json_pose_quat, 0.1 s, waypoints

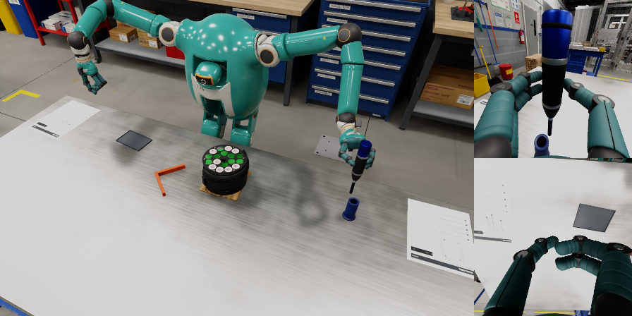R 367 -470 227, 0 0 -100, -10 100 0, 0, tips 0 0 145, 12 11 108, -12 11 109. L 419 696 266, 93 36 -1, 36 -93 0, 28, tips 0 23 145, 12 -22 146, -12 -23 146. Base. Camera 1304 660 1007, -68 -31 -67, -41 91 -1
{"right": {"position": [0.367, -0.470, 0.227], "rotation": [0.000, -0.050, 0.999, 0.001], "gripper": 0.000, "thumb": [0.000, 0.000, 0.145], "index": [0.012, 0.011, 0.108], "middle": [-0.012, 0.011, 0.109]}, "left": {"position": [0.419, 0.696, 0.266], "rotation": [0.130, -0.700, -0.130, -0.690], "gripper": 0.028, "thumb": [0.000, 0.023, 0.145], "index": [0.012, -0.022, 0.146], "middle": [-0.012, -0.023, 0.146]}, "base": [0.000, 0.000, 0.000]}

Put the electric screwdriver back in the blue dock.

{"right": {"position": [0.367, -0.471, 0.228], "rotation": [0.000, -0.050, 0.999, 0.005], "thumb": [0.000, 0.001, 0.145], "index": [0.012, 0.012, 0.109]}, "left": {"position": [0.415, 0.713, 0.256], "rotation": [0.176, -0.685, -0.180, -0.683], "gripper": 0.015, "thumb": [0.000, -0.003, 0.134], "index": [0.012, -0.003, 0.139], "middle": [-0.012, -0.004, 0.140]}, "base": [0.000, 0.001, 0.000]}
